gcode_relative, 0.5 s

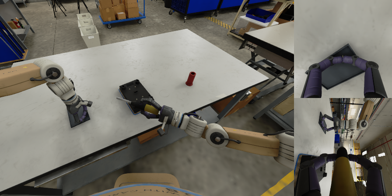R 402 33 157, 40 92 4, -1 -4 100, 22, tips 0 -21 129, 0 18 131. L 437 339 1, 0 0 -100, -100 2 0, 0, tips 0 7 129, 0 -7 129. Base. Head 0 50. Camera 102 0 566, 64 0 -77, 0 -100 0

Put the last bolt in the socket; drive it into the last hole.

T1 G91 G1 X0.0 Y0.0 Z0.0 A0.0 B0.0 C0.0 S7.3
T2 G91 G1 X0.2 Y4.9 Z-0.7 A0.0 B0.0 C0.0 S3.4
T2 M100 (thumb) 0.0 5.9 1.4
T2 M100 (index) 0.0 -8.0 2.6
